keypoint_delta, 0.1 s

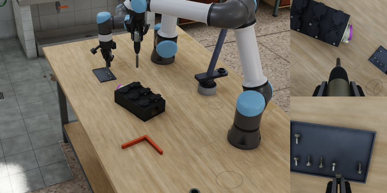R -192 1127 2041, 6 100 -4, -53 6 85, 3. L -25 871 1856, 0 100 -2, -90 1 44, 34. Camera 1946, 1 55 83, 100 -2 0

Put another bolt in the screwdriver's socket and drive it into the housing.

R497496494519496499520499488 L500499500509500496492500504
